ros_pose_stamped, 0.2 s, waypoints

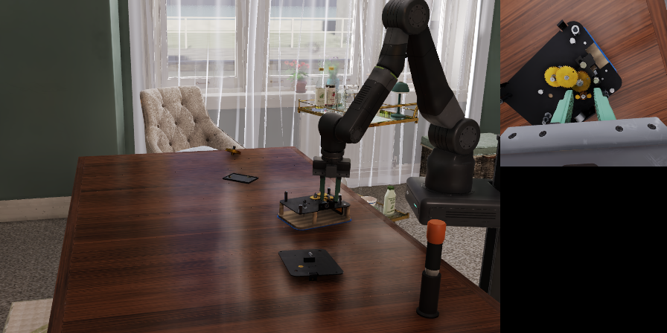R 453 139 838, 1 -7 -100, -100 8 -2, 32. Base. Camera 583 1813 1403, 7 -96 -27, -100 -7 1
pose: {position: {x: 0.4530, y: 0.1393, z: 0.8380}, orientation: {x: 0.679, y: -0.734, z: 0.030, w: 0.020}}
gripper: {position: 0.0319}
base: {forward: 0.0000, left: 0.0000, turn_left: 0.000}

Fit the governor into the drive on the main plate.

pose: {position: {x: 0.4530, y: 0.1393, z: 0.8380}, orientation: {x: 0.679, y: -0.733, z: 0.030, w: 0.019}}
gripper: {position: 0.0279}
